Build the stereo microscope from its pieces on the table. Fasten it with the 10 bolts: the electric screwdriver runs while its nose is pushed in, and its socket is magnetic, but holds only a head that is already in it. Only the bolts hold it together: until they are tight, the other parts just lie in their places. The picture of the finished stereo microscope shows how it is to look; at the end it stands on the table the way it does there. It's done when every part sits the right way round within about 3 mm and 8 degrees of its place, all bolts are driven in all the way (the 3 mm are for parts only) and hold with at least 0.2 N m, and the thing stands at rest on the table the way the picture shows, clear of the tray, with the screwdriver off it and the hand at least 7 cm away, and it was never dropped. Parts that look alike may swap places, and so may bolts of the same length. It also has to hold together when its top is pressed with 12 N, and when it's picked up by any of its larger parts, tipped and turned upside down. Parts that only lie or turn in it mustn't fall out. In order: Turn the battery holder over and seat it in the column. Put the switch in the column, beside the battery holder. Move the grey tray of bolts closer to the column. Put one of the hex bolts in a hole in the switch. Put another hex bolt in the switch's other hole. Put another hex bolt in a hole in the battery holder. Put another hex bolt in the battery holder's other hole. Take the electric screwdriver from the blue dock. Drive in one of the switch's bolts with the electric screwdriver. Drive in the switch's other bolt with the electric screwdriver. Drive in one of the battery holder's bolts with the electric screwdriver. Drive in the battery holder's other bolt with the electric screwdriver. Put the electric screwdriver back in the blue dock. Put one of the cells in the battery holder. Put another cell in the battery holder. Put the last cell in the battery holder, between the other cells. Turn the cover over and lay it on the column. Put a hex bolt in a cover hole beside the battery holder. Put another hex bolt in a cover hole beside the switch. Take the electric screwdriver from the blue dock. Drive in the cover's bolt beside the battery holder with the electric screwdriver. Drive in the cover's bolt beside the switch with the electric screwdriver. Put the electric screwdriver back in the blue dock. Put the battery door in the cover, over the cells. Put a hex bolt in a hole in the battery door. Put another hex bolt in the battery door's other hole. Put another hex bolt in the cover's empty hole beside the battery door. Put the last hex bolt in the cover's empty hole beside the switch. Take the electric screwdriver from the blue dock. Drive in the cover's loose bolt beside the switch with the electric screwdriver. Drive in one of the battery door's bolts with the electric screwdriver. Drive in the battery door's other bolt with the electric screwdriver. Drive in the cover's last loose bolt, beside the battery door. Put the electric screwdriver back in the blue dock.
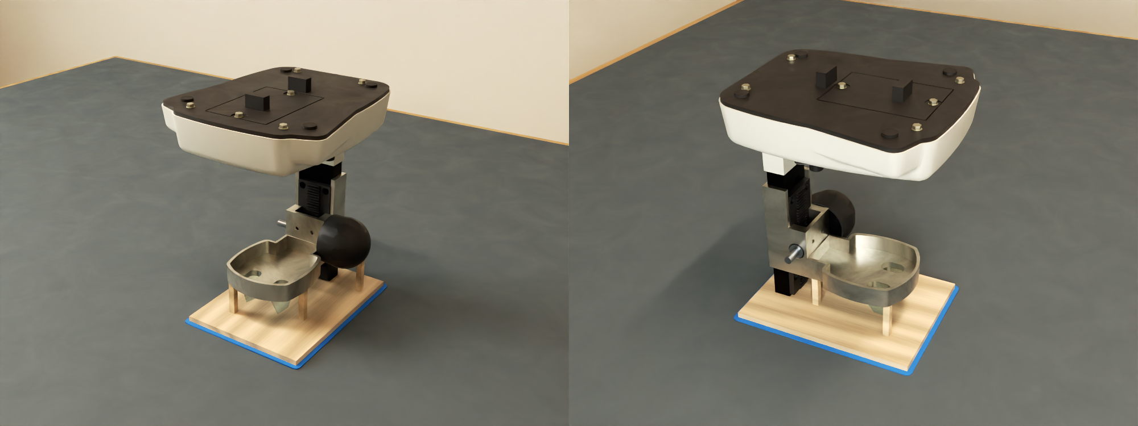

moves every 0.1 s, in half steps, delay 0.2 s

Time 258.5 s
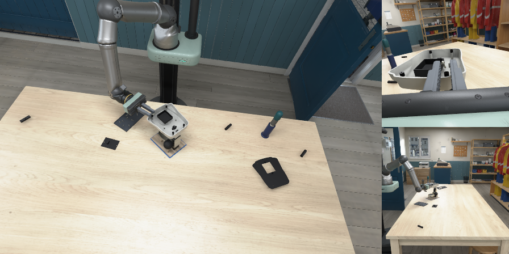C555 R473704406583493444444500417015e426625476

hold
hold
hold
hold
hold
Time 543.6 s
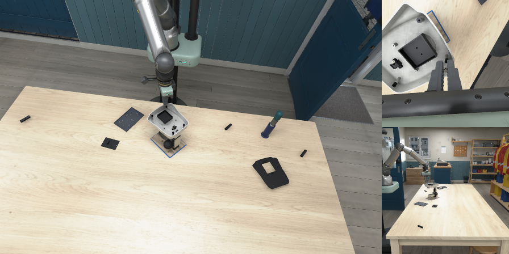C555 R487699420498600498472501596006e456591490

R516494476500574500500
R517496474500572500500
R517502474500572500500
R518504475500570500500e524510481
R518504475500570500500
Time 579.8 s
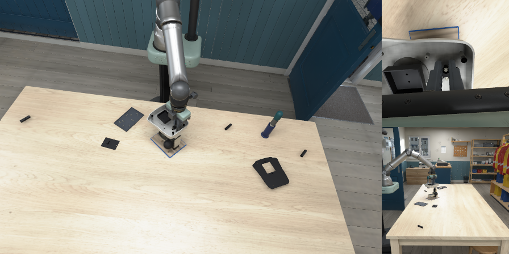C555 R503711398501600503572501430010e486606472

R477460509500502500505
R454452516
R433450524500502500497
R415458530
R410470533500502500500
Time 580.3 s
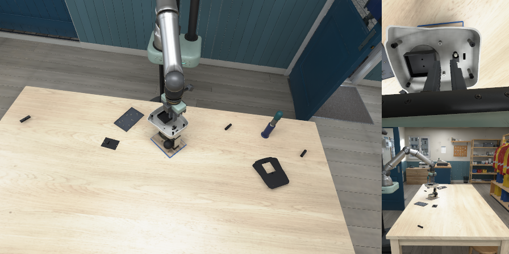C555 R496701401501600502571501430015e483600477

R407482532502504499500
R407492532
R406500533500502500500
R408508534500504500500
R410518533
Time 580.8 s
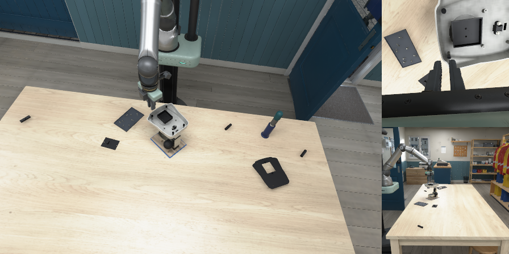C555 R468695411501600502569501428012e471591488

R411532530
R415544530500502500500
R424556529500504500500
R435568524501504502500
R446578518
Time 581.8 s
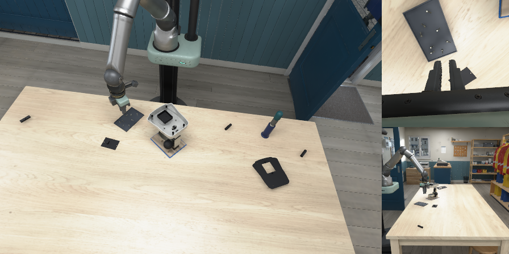C555 R433729423502600504565501424012e452604479

R492580502
R496556500500502500500
R498532501
R498512501
R500504500
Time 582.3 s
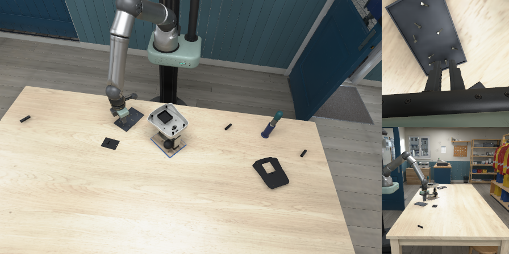C555 R431747424503600504564501423012e447615472

hold
hold
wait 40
R500504500
R500510500498500501503
R500520500498498501500
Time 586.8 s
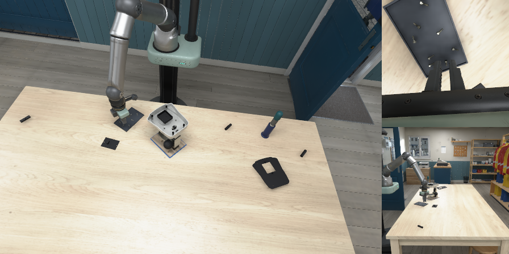C555 R431748424502600504564501423012e447616472

R501528502500498500495
R500530500500498500500
R500526500
R500516500
R500510500
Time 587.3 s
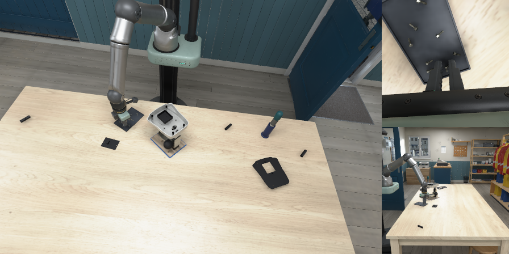C555 R431755424502600503565501424010e446621469

R502506499
hold
hold
R500502500499500498490
hold
R500502500
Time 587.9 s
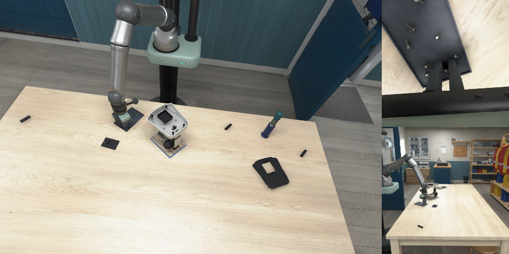C555 R431756424502600503565501424010e446622468

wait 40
R500500500
R500494500
R500486500
R502470499500504496500
R506456499497510488500
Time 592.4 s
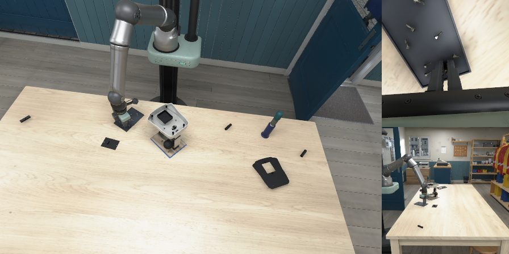C555 R431756424503600503565500424006e446621469

R516436495494520474500
R531418489492530458500
R544406483493538449500
R553400480494540443500
R560398476496538439500
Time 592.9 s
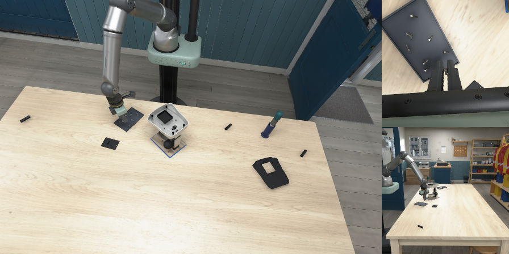C555 R436739422525597495548483414006e434611482

R564400474502536436500
R567402472506534436500e457506537
R569406471508532435500
R573410470511528436500
R578418467514524434500
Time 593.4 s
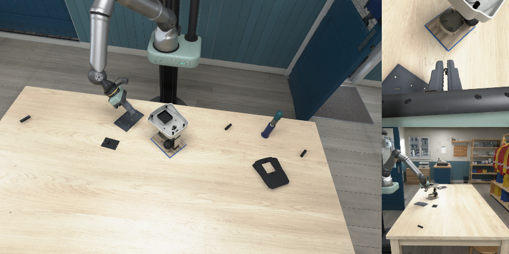C555 R451714416565573481505470405006e425609493

R577440468515520435500
R567472472515516440500
R548502479512512453500
R525522487508508470500
R511526496504504484500
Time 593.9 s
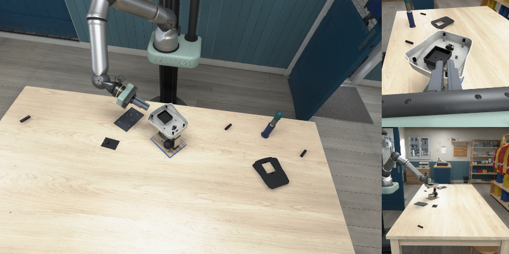C555 R471696408591529471472491404006e417618493

R504520500
R503510501
R500504500
hold
hold
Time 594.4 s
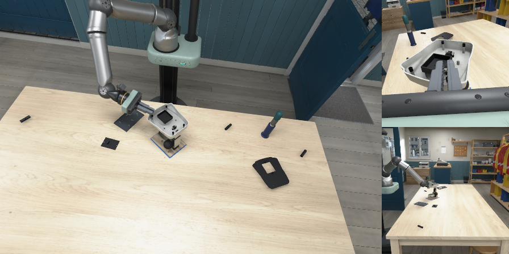C555 R474701406593517468468499405006e413628490

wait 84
R497504499
R497506499
R497508499
R499510498
R499510498
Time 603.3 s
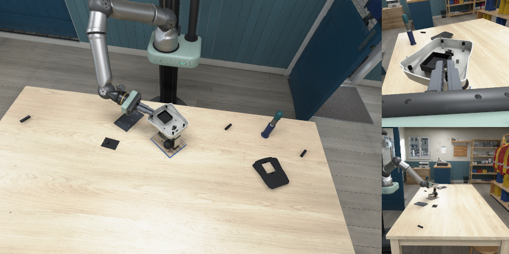C555 R474702406593517468468499405006e412629489

hold
R500502500
hold
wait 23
R501500502500500500514
R501500502500500500509
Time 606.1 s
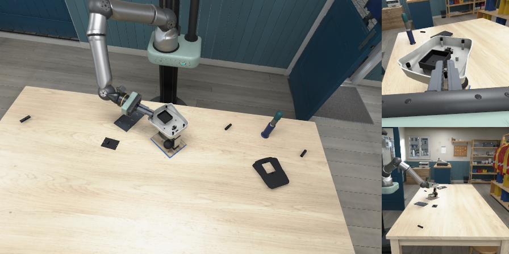C555 R474703406593517468468499405006e412630489

hold
hold
hold
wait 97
R500500500501500502500
R500502500503500505500
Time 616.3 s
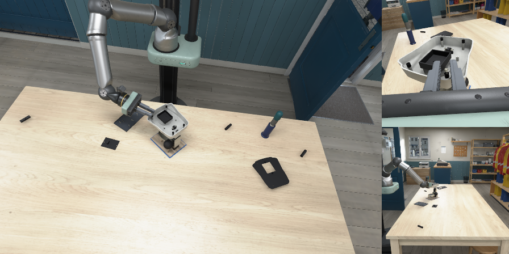C555 R474703406593517468468499405015e412630489

R502502499505500513500
R502502499509500532500
R500502500517498548500
R501502502521498559500
R500504500523500563500
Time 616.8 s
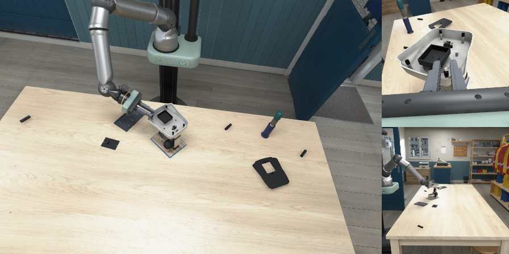C555 R474704406587540471468499405015e421618488

R500502500523500566500
R498502501523500566500
R498502501523500566500
R496504500523500566500
R496502500523500566500
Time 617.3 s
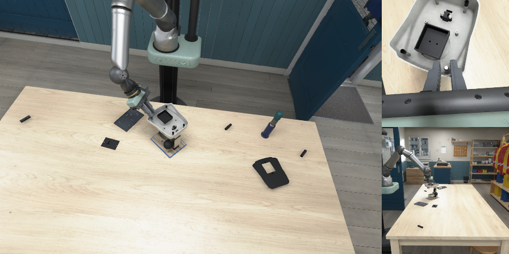C555 R474705406547587485469500405015e454598486

R497500502521500559500
R498500501517500544500
R497502499509500527500
R497502502505500513500
R499502503
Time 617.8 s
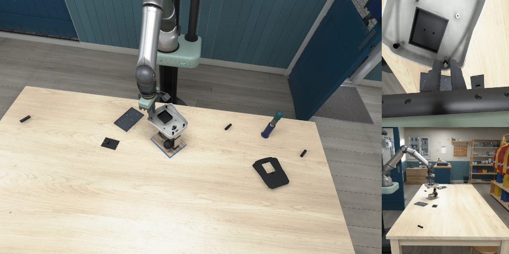C555 R473705406506600499468501405015e476596482

hold
hold
hold
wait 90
R500500500500498500496
R502502499
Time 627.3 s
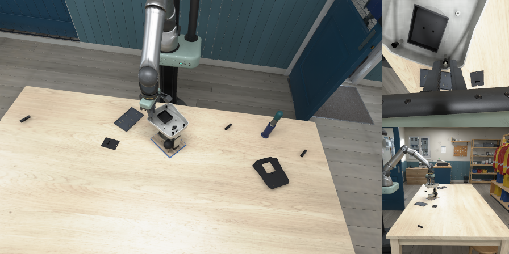C555 R473705406502600501468501405015e478597481

hold
R502502499
R502504499
hold
hold
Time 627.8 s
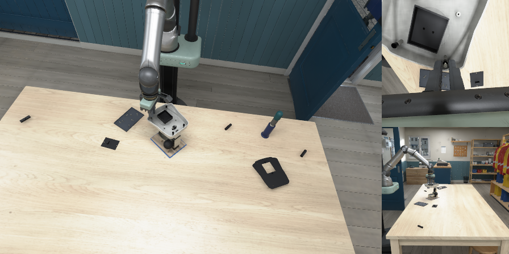C555 R474706406502600501469501405011e478597481

hold
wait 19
R500500500498500501489
hold
hold
hold
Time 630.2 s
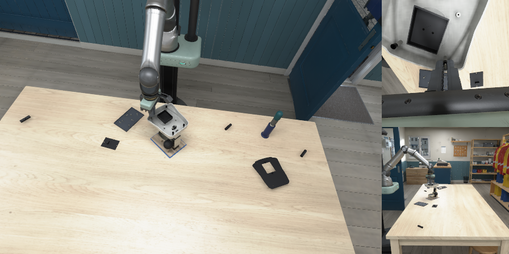C555 R474706406502600500469500405006e478597481

hold
hold
hold
hold
hold
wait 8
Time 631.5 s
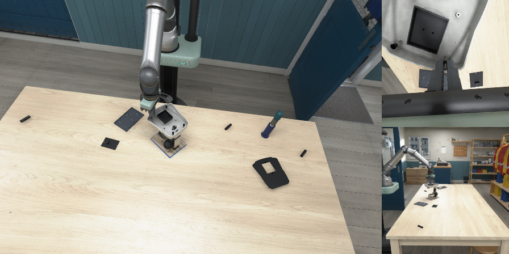C555 R474706406502600500469500405006e479597481

hold
hold
hold
hold
hold
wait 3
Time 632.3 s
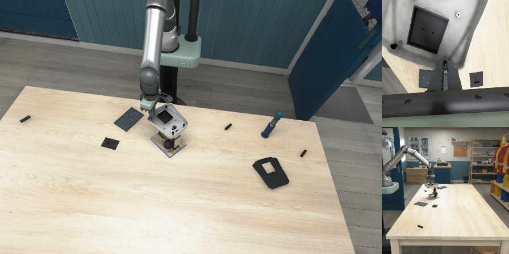C555 R474706406502600500469500405006e479597481

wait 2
R500498500
R500494500
R500486500
R503480501500498500500
R504478500500490500500
R509482499500478500500e490494506
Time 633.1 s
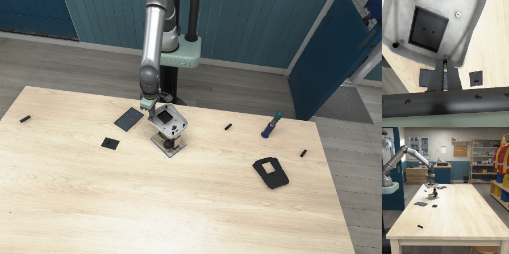C555 R474704406502600500469500405006e479597481

R518494499502460499500
R522502498502444499500
R528506497500434500500
R530506499500432500500
R530508499500430500500
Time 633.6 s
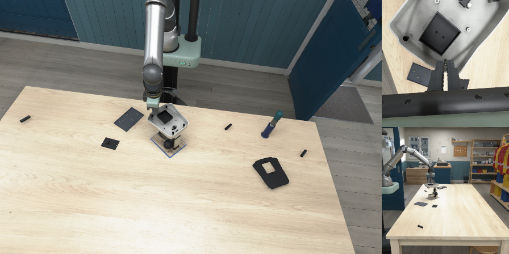C555 R478701406502600501505501400006e477596482

R530508499499432498500
R527508498499438498500
R521510499500448500500
R513514499500468500500
R507514500500484500500
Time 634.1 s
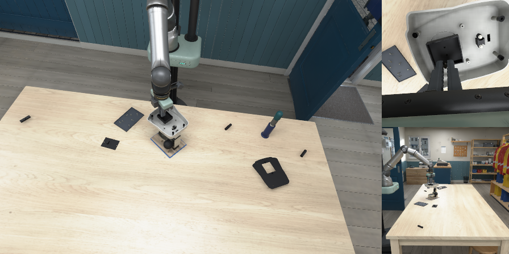C555 R486704405501600502566501425006e475597481

R503512501
R501508502
R500504500500500500500
hold
hold
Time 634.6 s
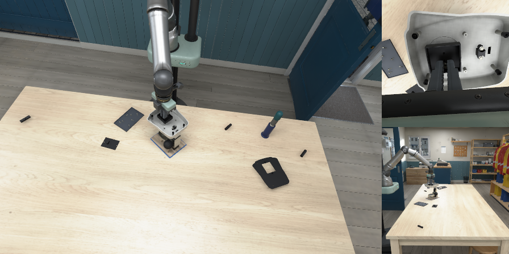C555 R487706406501600502572501430006e475598480

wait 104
R501504502497500499500
R500510504495500499500
R499508503495500499500
R500504500
R500502500497500499500
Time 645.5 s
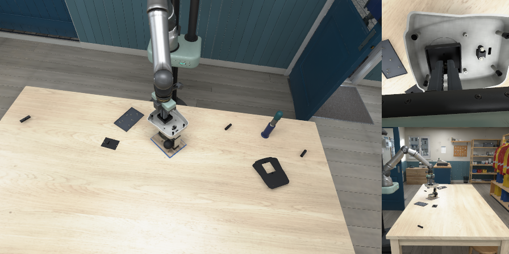C555 R487708406502600500572499430006e475598480

hold
hold
hold
hold
hold
hold
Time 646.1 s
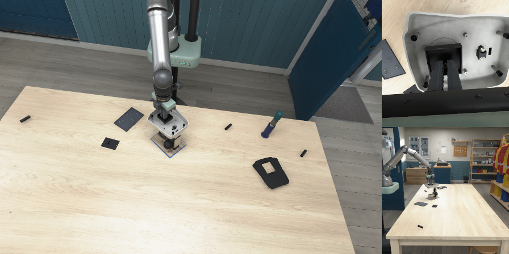C555 R487708406502600498572497430006e474597481

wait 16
R500502500
R500504500
R500508500e495510499
R500512500
R500510500
hold
hold
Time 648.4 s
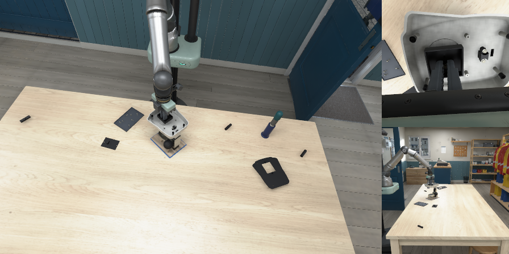C555 R487710406502600498572497430006e474599480

hold
hold
hold
hold
hold
hold
hold
hold
hold
hold
hold
hold
hold
hold
hold
hold
hold
hold
hold
hold
R500502500
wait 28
R500502500500500500514
R500502500500500500504
